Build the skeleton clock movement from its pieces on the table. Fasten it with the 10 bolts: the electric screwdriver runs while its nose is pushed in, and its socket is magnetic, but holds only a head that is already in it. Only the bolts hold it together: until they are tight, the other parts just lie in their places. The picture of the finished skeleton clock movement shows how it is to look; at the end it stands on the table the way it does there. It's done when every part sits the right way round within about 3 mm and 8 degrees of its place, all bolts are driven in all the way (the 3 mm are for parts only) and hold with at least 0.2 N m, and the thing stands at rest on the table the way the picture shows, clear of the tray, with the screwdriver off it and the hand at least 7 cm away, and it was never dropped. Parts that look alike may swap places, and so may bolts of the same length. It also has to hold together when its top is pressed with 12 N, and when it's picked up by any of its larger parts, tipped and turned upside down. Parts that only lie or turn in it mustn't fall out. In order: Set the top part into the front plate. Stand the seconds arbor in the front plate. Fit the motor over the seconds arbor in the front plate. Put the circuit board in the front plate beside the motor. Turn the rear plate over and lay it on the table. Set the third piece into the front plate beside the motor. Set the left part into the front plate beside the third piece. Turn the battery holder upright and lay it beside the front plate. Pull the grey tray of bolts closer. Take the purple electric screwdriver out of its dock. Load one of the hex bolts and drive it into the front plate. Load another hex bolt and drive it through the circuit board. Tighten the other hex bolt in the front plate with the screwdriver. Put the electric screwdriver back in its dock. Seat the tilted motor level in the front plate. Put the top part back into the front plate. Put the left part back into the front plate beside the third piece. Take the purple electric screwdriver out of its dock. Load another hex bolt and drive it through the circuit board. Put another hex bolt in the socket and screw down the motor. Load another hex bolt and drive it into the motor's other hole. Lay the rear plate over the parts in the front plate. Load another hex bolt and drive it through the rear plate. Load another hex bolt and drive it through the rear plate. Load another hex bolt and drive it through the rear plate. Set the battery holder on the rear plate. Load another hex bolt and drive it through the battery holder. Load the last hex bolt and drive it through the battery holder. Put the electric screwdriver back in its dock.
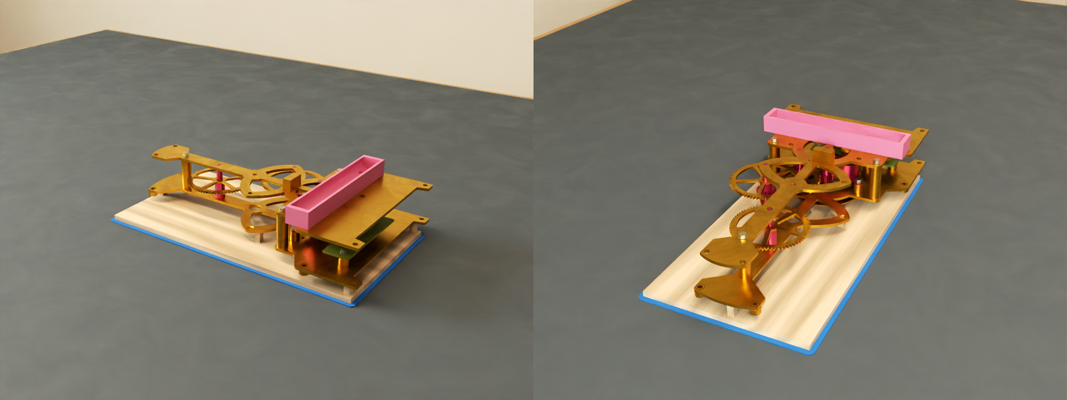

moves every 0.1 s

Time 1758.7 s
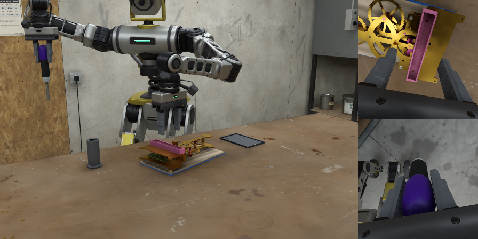C514 R372537604500600500400500502034e342495669 L494585533499600501432500426060e544541584

R511499488500496500500 L519500503500497501500 B500500533
R513499485500495500500 L523500505500496501500 B500500543
R514499485500495500500 L523500506500495500500 B500500552
R514499487500496500500 L521500507500495500500 B500500560
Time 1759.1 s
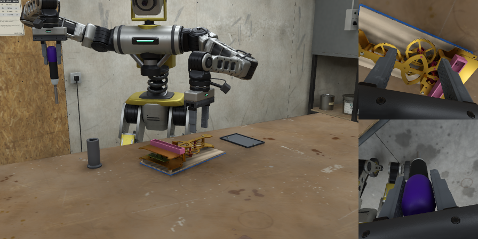C514 R387537587500600500401500484034e347493647 L520585540499600501447500415060e562541598

R513499490500496500500 L519500508500496500500 B500500567
R512498491499497500500 L517500508500497500500 B500500572
R511498493499497500500 L513500507501497500500 B500500576
R508499495 L510500506501497500500 B500500578
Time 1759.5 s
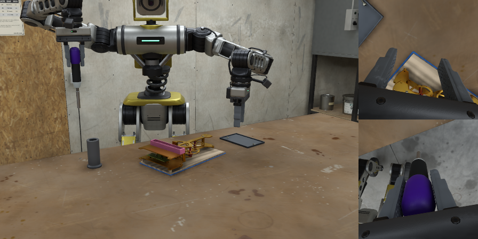C514 R414537569500600500409500458034e361492617 L555585559498600500471500404060e582540625

R506500498500499500500 L506500505 B500500579
R503499500500499500500 L503500503 B500500577
R500499500 L500500501 B500500574
R496499501500501500500 L497500498500501500500 B500500570
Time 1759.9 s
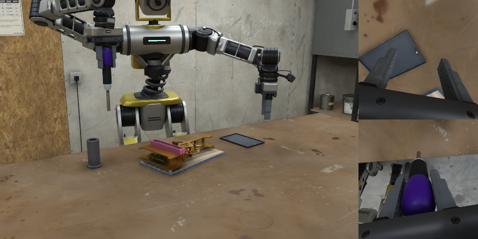C514 R443537559500600500422500437034e379491593 L581585584498600500496500400060e592540655

R493499502 L495500494 B500500564
R490499502500502500500 L493500491500502500500 B500500556
R487499502500503500500 L491499488500503500500 B500500547
R485499501500504500500 L490499485500504499500 B500500538
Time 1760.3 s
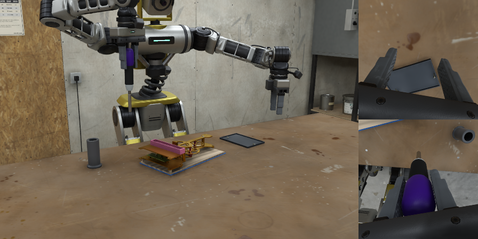C514 R460537557500600500432500427034e392492580 L594585601498600500510500401060e593540673

R483499501500504500500 L489500482500504499500 B500500528
R481499502500504500500 L487500480500504500500 B500500516
R479499502500505500500 L487500479500505500500
R480499502500505500500 L487499480500505500500
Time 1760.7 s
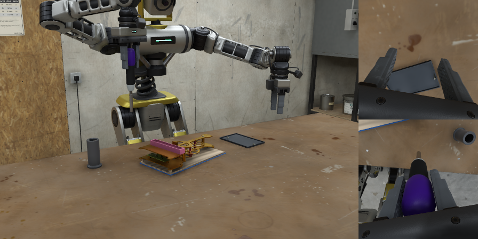C514 R460537557500600500432500427034e391495579 L594585601498600500510500401060e590541671

R485499501500503500500 L490500485500504500500
R493499501500502500500 L495500492
R498498501
L500500500
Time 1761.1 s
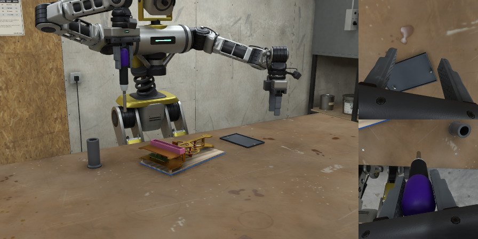C514 R454537557500600500429500430034e387496580 L590585595498600500505500400060e589541666

hold
hold
hold
R499499500e500497502 L499500500
R500499500 L500500500
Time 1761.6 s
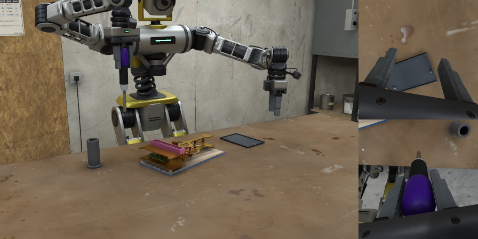C514 R454537557500600500429500430034e387496581 L590585595498600500506500400060e589541667

hold
hold
hold
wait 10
L494502500500497500540
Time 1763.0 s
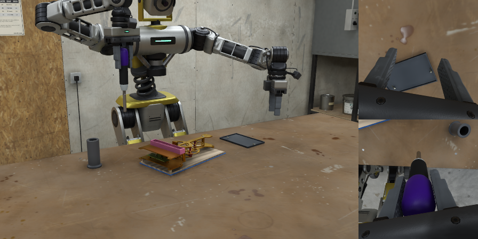C514 R454537557500600500429500430034e387496581 L590585595498600500506500400060e589541667

L481507501500491500540
L469512501500485499540
L462514501500480499511
L461515501500480499500
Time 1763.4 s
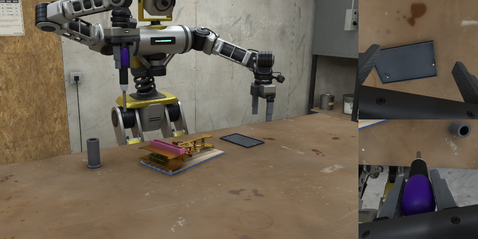C514 R454537557500600500429500430034e387496581 L578589595499600500526500404104e587545667

L465513501500482500500
L472511502500485500500
L479508502500489500500
L487505502501493500500
